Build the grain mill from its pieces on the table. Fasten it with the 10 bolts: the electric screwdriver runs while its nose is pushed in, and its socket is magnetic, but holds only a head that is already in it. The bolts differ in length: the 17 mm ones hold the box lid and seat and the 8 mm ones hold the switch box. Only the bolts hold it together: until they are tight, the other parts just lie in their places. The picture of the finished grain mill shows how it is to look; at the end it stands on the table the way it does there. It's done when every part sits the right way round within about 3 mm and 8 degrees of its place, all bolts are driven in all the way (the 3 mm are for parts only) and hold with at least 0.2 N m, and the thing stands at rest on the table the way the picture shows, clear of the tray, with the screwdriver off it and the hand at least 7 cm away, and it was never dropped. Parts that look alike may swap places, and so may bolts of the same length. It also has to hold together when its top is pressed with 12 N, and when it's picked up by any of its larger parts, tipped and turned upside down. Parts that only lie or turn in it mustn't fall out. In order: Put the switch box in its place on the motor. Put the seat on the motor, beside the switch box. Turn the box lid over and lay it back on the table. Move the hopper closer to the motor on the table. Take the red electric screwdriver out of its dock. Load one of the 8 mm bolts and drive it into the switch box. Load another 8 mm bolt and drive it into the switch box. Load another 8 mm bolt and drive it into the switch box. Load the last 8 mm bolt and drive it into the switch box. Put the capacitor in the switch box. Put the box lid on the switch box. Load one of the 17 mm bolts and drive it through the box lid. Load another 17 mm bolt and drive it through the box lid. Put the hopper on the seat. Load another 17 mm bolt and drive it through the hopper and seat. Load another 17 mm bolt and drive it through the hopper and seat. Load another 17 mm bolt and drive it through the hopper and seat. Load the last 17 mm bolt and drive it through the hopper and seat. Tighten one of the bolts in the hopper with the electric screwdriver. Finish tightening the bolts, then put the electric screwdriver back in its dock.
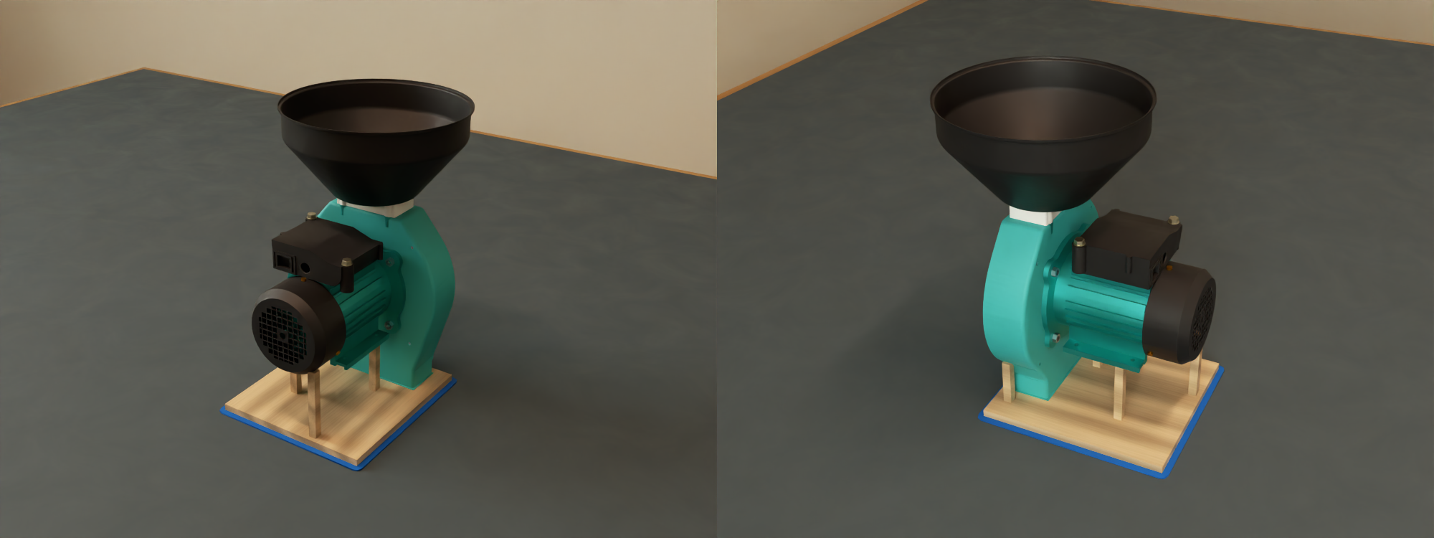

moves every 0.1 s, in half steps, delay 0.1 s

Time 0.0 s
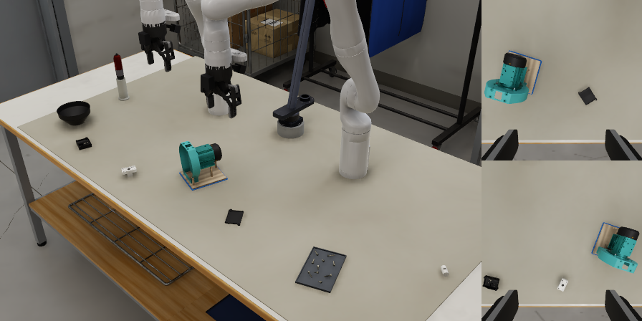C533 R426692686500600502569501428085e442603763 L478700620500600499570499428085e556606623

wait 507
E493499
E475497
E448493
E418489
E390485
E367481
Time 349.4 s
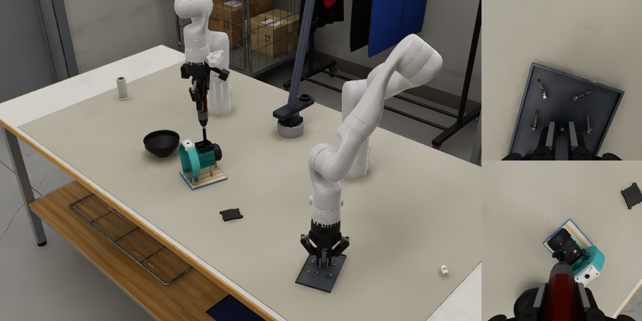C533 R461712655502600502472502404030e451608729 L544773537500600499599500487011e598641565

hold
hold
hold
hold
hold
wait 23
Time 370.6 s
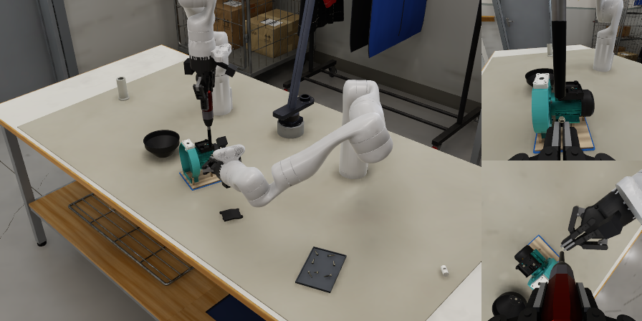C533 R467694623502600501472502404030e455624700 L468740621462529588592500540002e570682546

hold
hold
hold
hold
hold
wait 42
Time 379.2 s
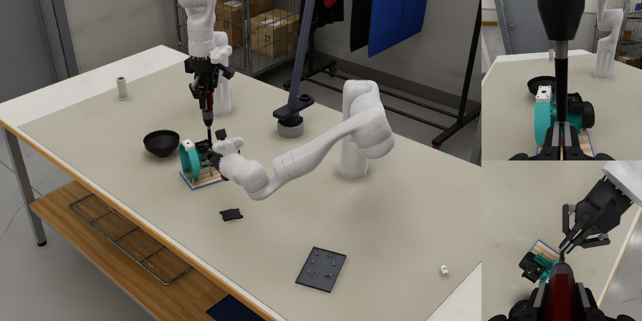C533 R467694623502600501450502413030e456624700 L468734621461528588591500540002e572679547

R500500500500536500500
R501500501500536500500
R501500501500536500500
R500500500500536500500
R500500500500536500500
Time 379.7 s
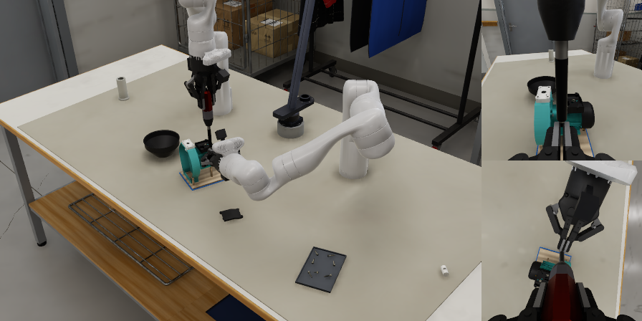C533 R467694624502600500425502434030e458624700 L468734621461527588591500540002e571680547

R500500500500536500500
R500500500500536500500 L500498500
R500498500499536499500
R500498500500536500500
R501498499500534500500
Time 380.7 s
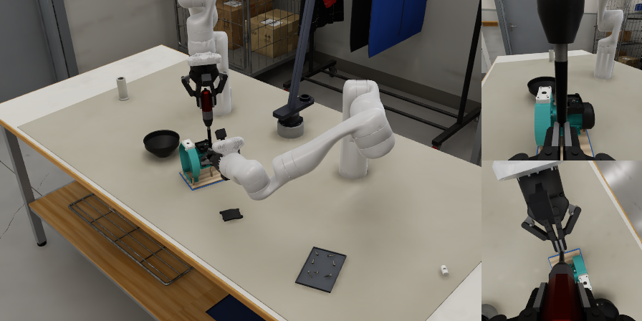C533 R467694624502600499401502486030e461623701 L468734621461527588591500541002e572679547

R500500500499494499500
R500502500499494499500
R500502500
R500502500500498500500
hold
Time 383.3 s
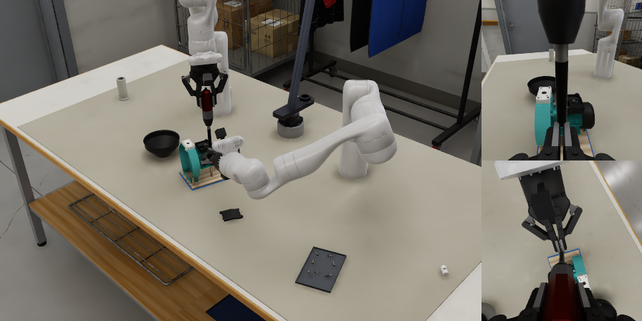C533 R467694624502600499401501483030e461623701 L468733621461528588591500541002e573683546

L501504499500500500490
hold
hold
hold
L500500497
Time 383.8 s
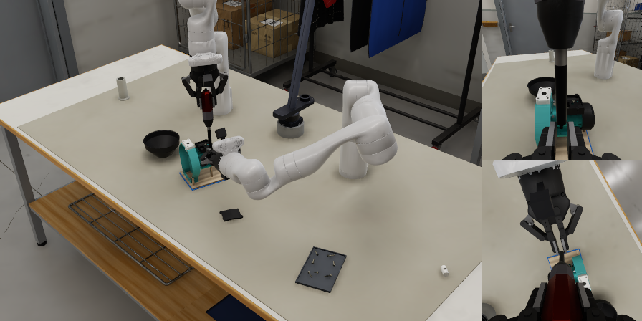C533 R467695624502600499401502483030e461623701 L468733621461527588591500540011e573683546

L504498490
R500494500 L510496479499498499500
R500490500 L518496467497496497500
R499488504500496500500 L528498454493496493500
R496486510500488500500 L540506441490494487500
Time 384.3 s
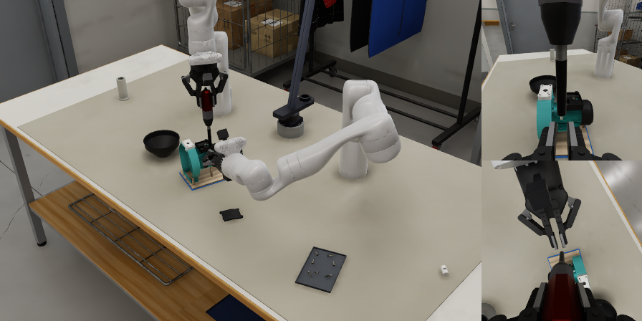C533 R467694624502600499401502483030e461623701 L470733617460529587591500542011e576682546

R493484518500480500500 L549512430486490483500
R491486530500470500500 L555522423481486479500
R486492540500458500500 L558524420476484476500
R482496547500448500500e461472549 L562528418474484475500
R481500554501440499500e441478549 L564526420473484474505
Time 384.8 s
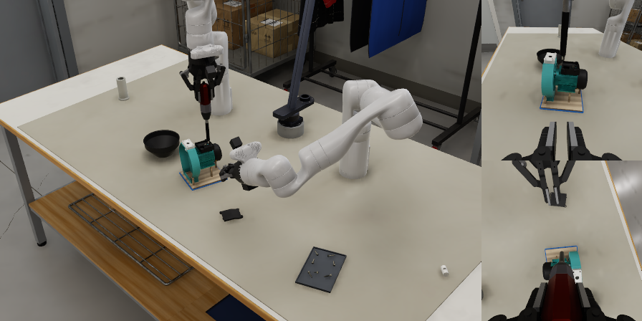C533 R465691630502600499408501462030e459618707 L483737599457547577585493551011e588667550

R478504560501436499500e431482550 L565528418473484474500
R478504560501438499500e431486550 L564526420473484474500
R480506555500442500500 L563528424476484473497
R481510551501446499500e465488544 L558524428474484475500
R485518544501452499500 L560528424474484475500
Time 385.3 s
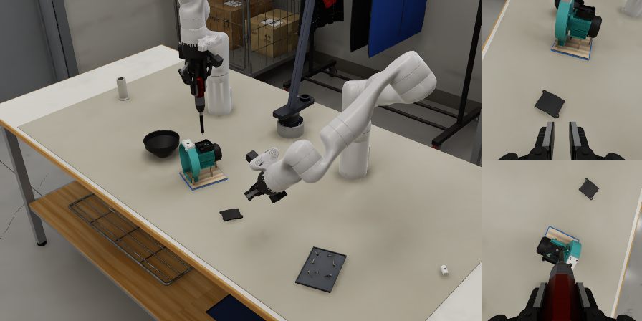C533 R460693644502600500442501419030e444613721 L499744578461572557574488566014e594648560

R486526537500460500500 L564528420473484474500
R492532528500470500500 L565528418474482472500
R493532518500482500500 L562526418473482474500
R496530510503492500500 L564528417473484474504
R499522501 L567528420473484474500
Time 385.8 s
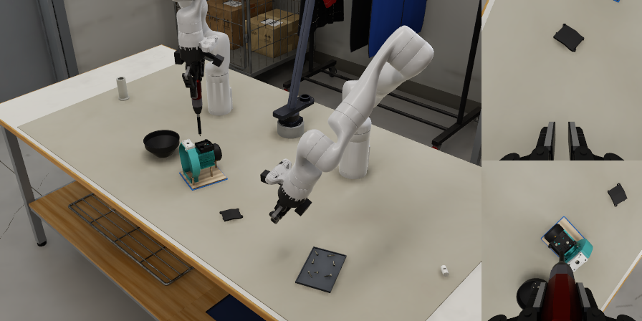C533 R457700653502600501471501404030e439611729 L516752557473590533560488579014e592636569

R501510499 L567526420473484474500
L568524424473484474500
R500498500 L561522431474484475500
L553520440478486479500
L540518453483490483500
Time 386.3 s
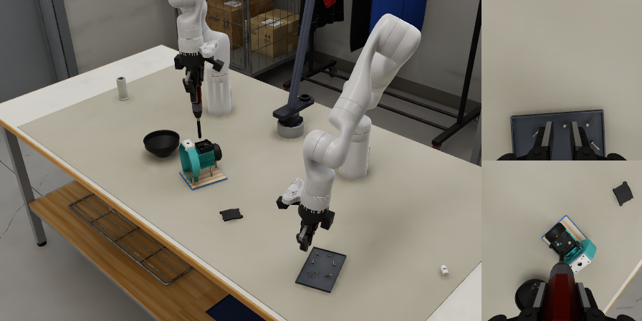C533 R457703653502600502472502404030e439611728 L534759537492599509546496589018e585630574

L529512464487494487503
L513504484
L503502494497500497500
L497500500499500499494
hold
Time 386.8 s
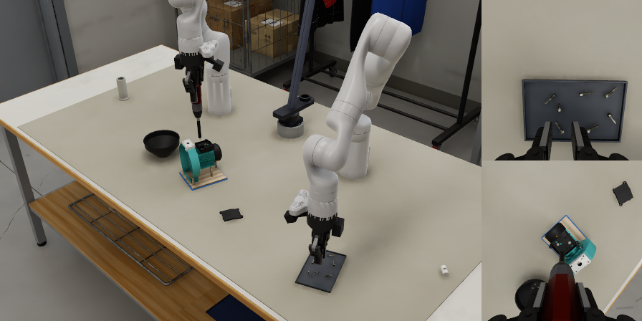C533 R457703653502600502472502404030e439611728 L540761529501600500541500591021e581630574

hold
hold
hold
hold
hold
hold
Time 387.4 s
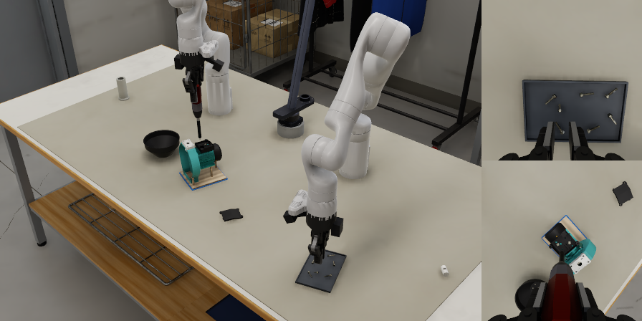C533 R457703653502600502472502404030e439611728 L540761529501600500541500591015e580630575

hold
hold
hold
hold
hold
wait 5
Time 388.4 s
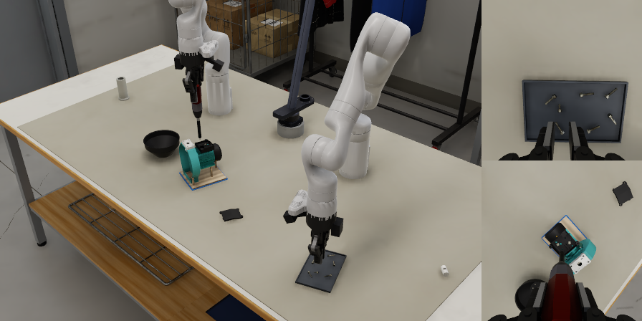C533 R457703653502600502472502404030e439611728 L540761529501600500541500591015e580630575

hold
hold
hold
hold
hold
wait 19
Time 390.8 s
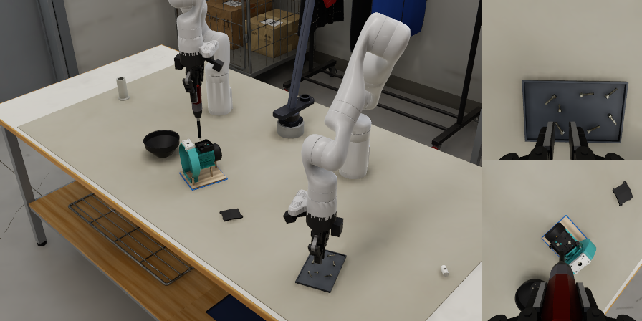C533 R457703653502600502472502404030e439611728 L540761529501600500541500591015e580630575

hold
hold
hold
hold
hold
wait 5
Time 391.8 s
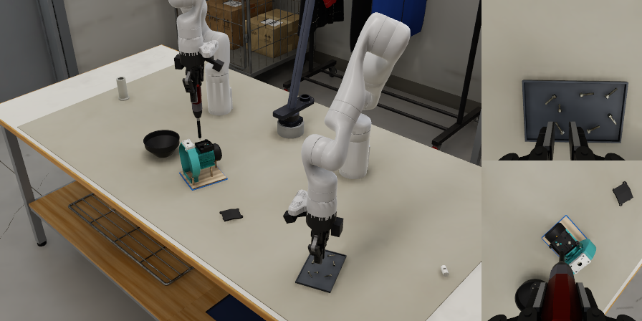C533 R457703653502600502472502404030e439611728 L540761529501600500541500591015e580630575

hold
hold
hold
hold
hold
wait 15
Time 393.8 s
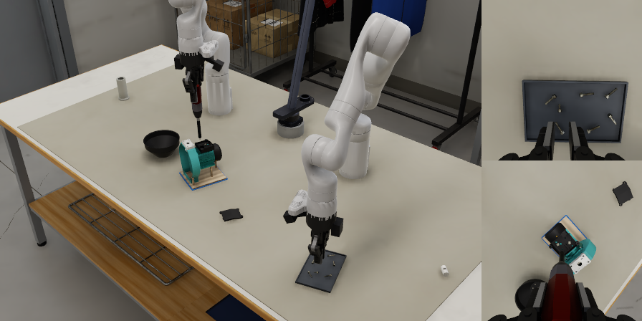C533 R457703653502600502472502404030e439611728 L540761529501600500541500591015e580630575

hold
hold
hold
hold
hold
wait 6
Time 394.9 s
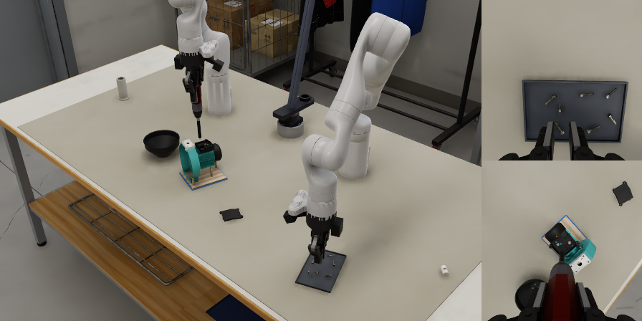C533 R457703653502600502472502404030e439611728 L540761529501600500541500591015e580630575

R500500500
R500504500
R500508500
R500512500
R500514500
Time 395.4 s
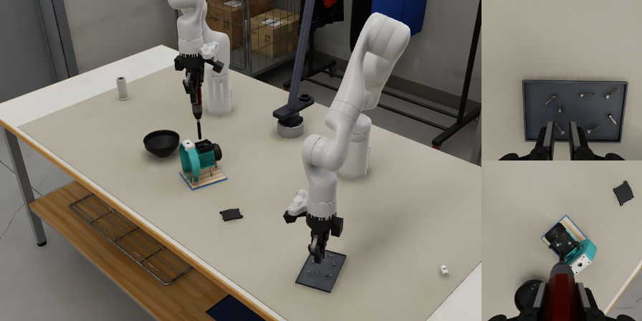C533 R457704653502600502472502404030e439612728 L540761529501600500541500591015e580630575

R500518500
R501518499
R500516500
R500510500
R499508499
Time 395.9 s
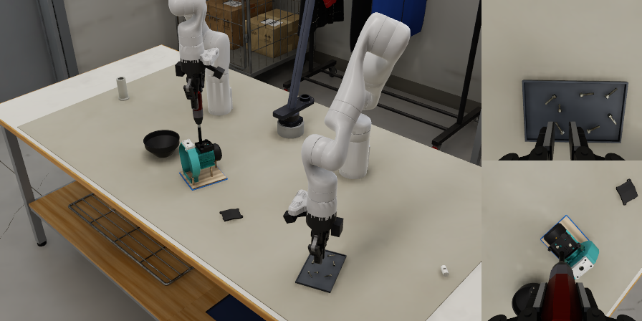C533 R457709653502600502472502404030e438612726 L540761529501600500541500591015e580630575

R499506499
R500504500
R500500500
hold
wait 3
Re514494505
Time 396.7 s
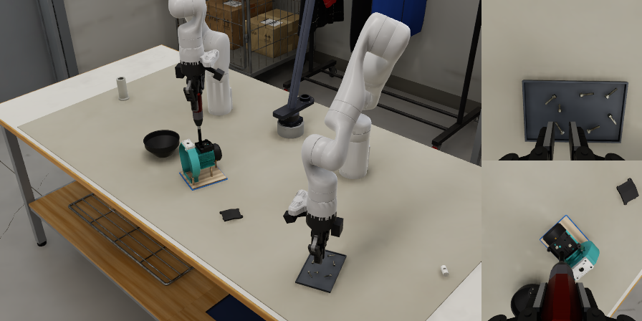C533 R457710653502600502472502404030e438613726 L540761529501600500541500591015e580630575

hold
hold
hold
hold
R500500500
hold
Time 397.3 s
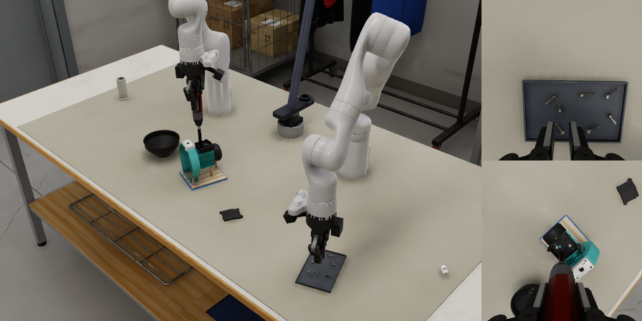C533 R457710653502600502472502404030e439612726 L540761529501600500541500591015e580630575

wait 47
R500502500
hold
R500506500
R500508500
R500510500
R500512500
R500512500
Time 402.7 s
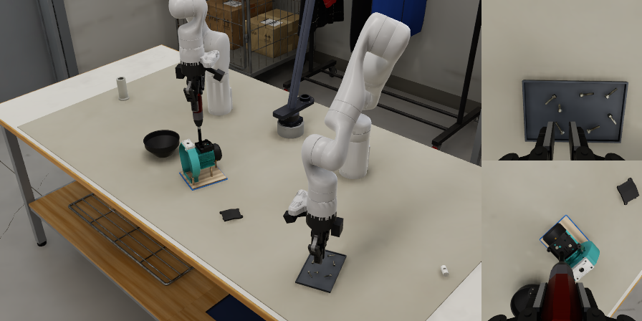C533 R457711653502600502472502404030e439612726 L540761529501600500541500591015e580630575

R500512500
hold
hold
hold
hold
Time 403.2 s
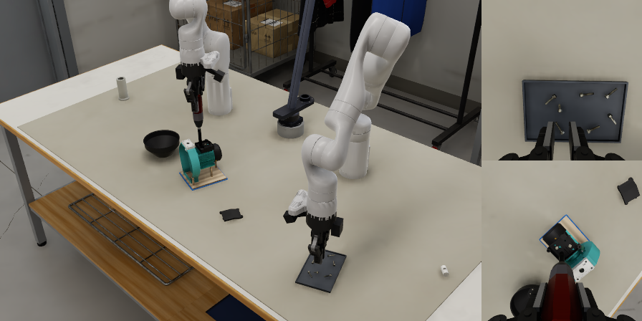C533 R457711653502600502472502404030e439612726 L540761529501600500541500591015e580630575

Re509496503
hold
hold
hold
L500504500500498500500
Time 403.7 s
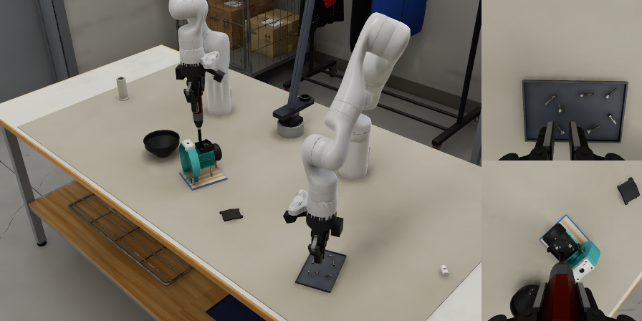C533 R457711653502600502472502404030e441612726 L540761529501600500541500591015e580630575

L500508500500496500503
L500518500500496500503
L499524499500494500496
L499530499500494500500
L496530499500492500492
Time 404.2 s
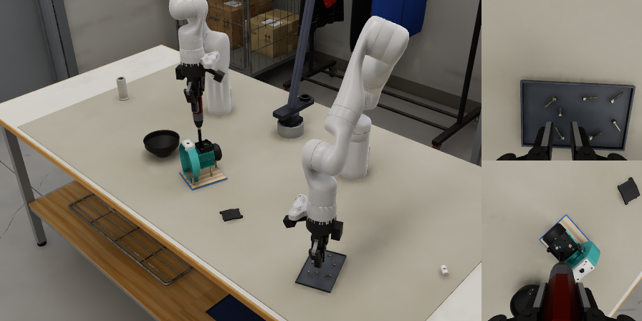C533 R457712653502600502472502404030e441612726 L540765529501600500537500593018e579631573

L499530501
L499526499500496500500
L501520499
L500514500500498500500
L500508500
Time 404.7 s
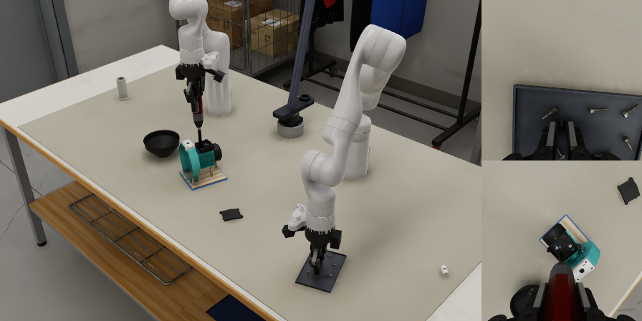C533 R457712653502600502472502404030e441612726 L540772528501600500533499594010e577635570

L499508501500500500496
hold
hold
L500504500
hold
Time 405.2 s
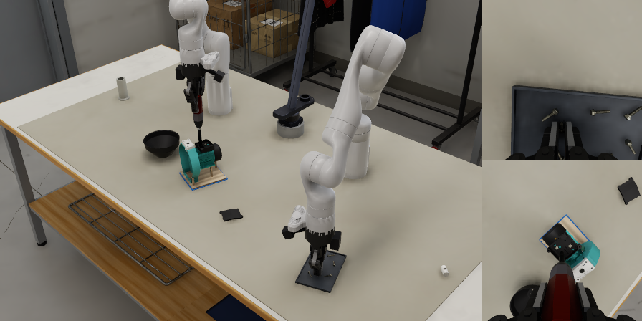C533 R457712653502600502472502404030e441612726 L539773528501600500533500594006e577635569

hold
L500504500500500500497
hold
hold
hold
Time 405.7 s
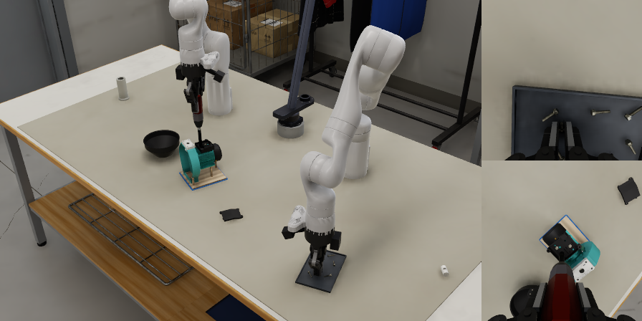C533 R457712653502600502472502404030e441612726 L539773528501600500533500594006e577635569

hold
hold
hold
Re514494503 Le492498503
hold
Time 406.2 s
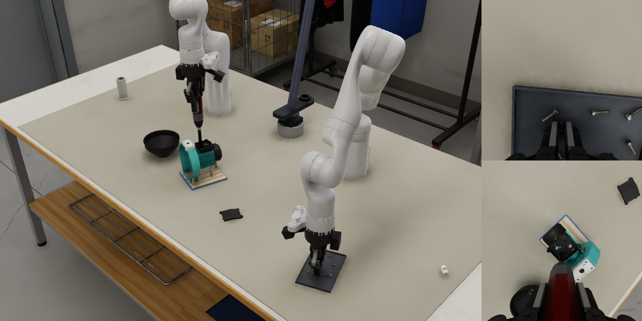C533 R457712653502600502472502404030e442611726 L539773528501600500533500594006e576635570

hold
hold
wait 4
L501500501
L501496501
L503490500500496500500
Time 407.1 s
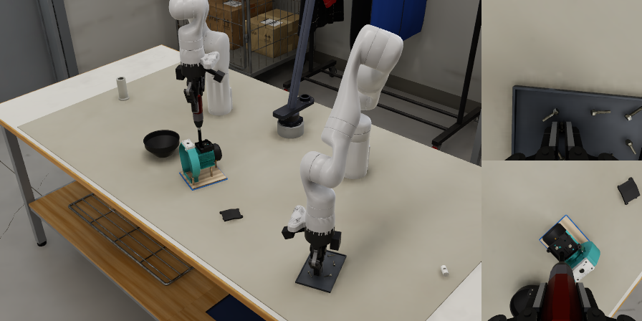C533 R457712653502600502472502404030e443611726 L539773528501600500533500594006e576635570

L503484500500492500500
L506484503500484500500
L506486506500476500500
L506490508500470500500
L506494508500466500500
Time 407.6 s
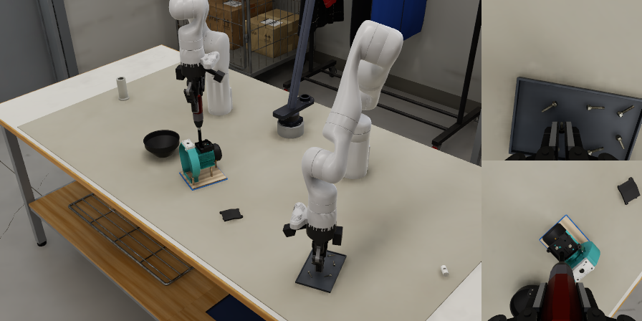C533 R457712653502600502472502404030e443611726 L541770529501600500522499597006e576632572

L509498511500464500500
L507500510500464500500
L506502508500466500500
L506506506500472500500
L503510506500482500500
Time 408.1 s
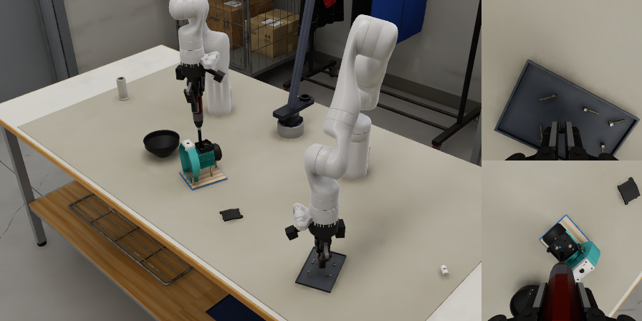C533 R457712653502600502472502404030e443611726 L543769531501600501488500599006e573630575

L503512503500490500500
L500514503
L499514501500498500506
L499510501
hold
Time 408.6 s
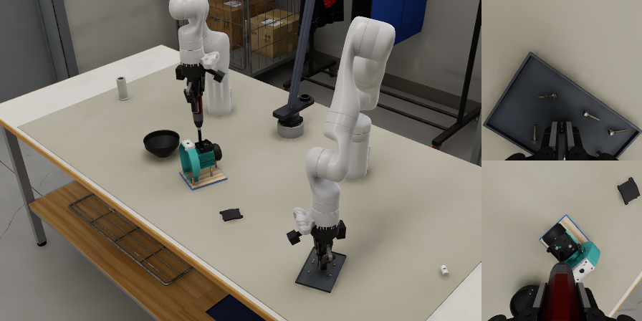C533 R457712653502600502472502404030e443611726 L543772532501600501482499598006e572631574

hold
hold
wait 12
L500498500
R500504500 L500492497
R500500500 L500484497500496500500
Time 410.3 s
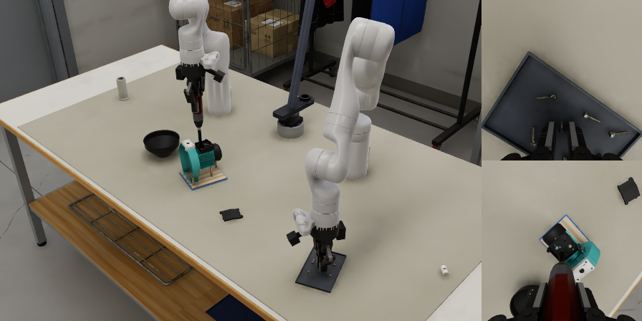C533 R457712653502600502472502404030e443611726 L543772532501600501481499598012e572631574

R499494501 L499478499500492500500
R500484500 L499478501500482500500
R501468499 L497478500500472500500
R504450490 L499482499500458500503
R507448479 L496486499500448500503
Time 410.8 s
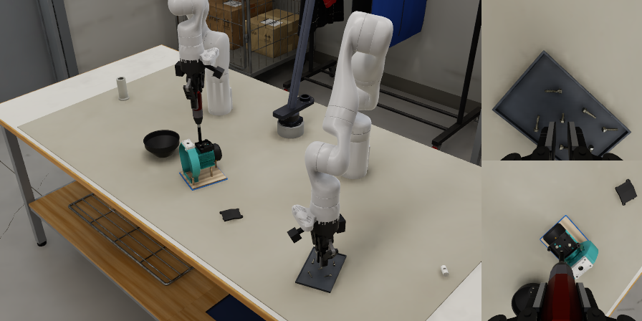C533 R457707652502600501472502404030e443610727 L543767532501600501466499594012e571628577

R511452463 L497492500500440500503
R518454450 L499496501501434499497
R523456436 L499496501500434500495
R527460423 L497496500500434500500
R529464422 L500496500500434500500
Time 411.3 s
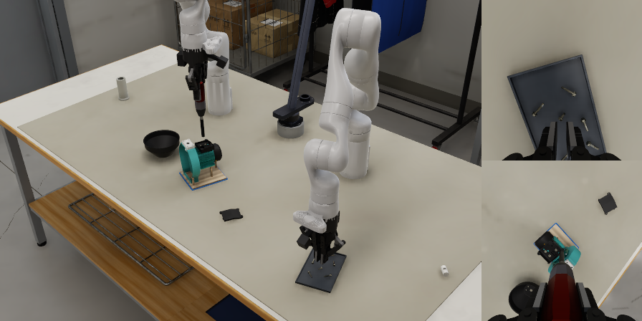C533 R461695640502600502472502404030e445614719 L543765532500600501421499561010e565626581

R527470429 L497498500500434500500
R522476440497500500500 L499496499499434499500
R518482453 L497496500501434499500
R512488470 L496496499500434500500
R507494484 L497498500500434500500
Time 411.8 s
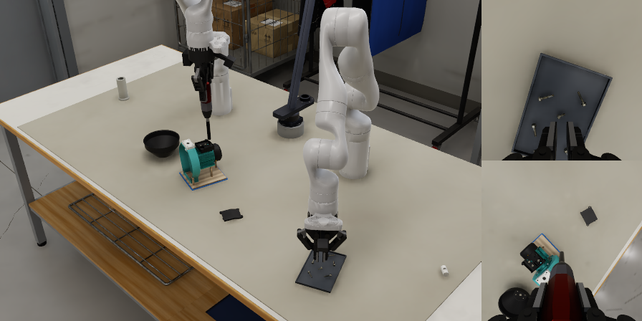C533 R467688625503600501472502404030e451625700 L543764532499600501400499505010e558626584

L499498501500434500500
L497496500501434499500
L497496500501434499503
L496496499500434500500
L499496499499434499500
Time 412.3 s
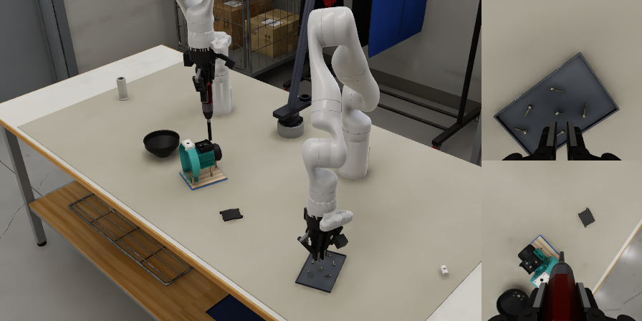C533 R467688624502600501472502404030e453626698 L542763532499600501415500447012e550626586

L497496500500434500495
L497498500500434500500
L499498499500434500500
L494496500500434500504
L497496500501434499500
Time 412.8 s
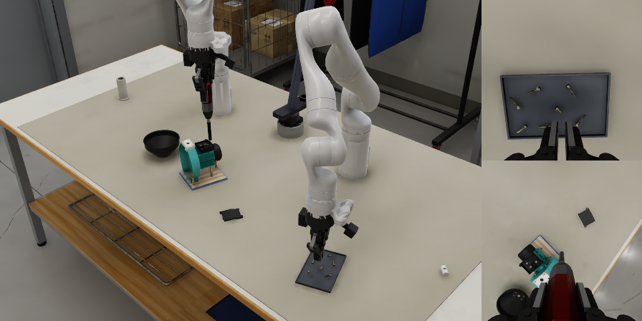C533 R467688624502600501472502404030e452626698 L541762533499600500467499406006e542628590

L499498499501438499500
L499498499500444500500
L497498500500454500500
L499498501500464500500
L499500501500476500500
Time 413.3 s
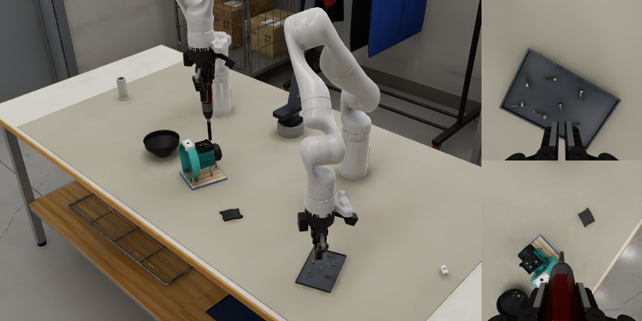C533 R467688624502600501472502404030e452626698 L540762533499600500510500401006e537629592

L501500499500488500500
hold
L500500500
hold
hold
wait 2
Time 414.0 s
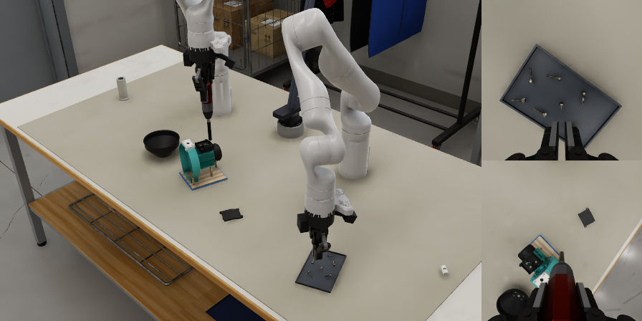C533 R467688624502600501472502404030e452626698 L540762533499600500518500402006e535630592

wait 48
L500502500
L500504500
L500510500
L500518500
L500526500
L499530501
L499528501500502500500
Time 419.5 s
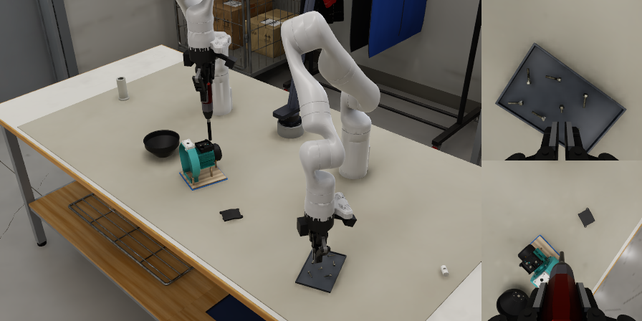C533 R467688624502600501472502404030e452626698 L540765533499600500518500402006e535632590

L500526500
L501522499
L500518500
L499514501
L500510500
